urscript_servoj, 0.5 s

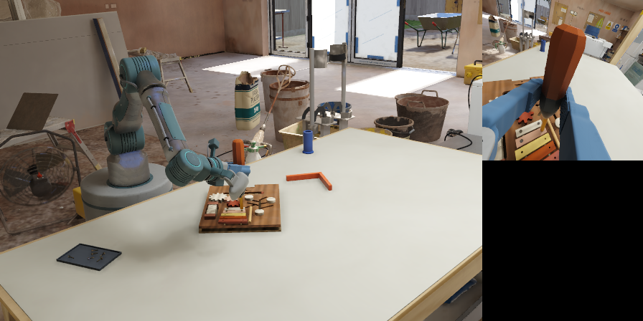R joints 15 43 85 61 95 47, 609 67 168, -12 94 -33, 99 13 0, 33. Torso joints 16. Base. Camera 1688 -878 713, -71 62 -34, 67 74 -5
servoj([0.2638, 0.7518, 1.4758, 1.0613, 1.6494, 0.8219])
rq_move(161)
set_torso([0.016])
set_base([0.000, 0.000, 0.0000])

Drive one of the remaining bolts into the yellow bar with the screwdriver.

servoj([0.3023, 0.7036, 1.5045, 1.0638, 1.6578, 0.8390])
rq_move(200)
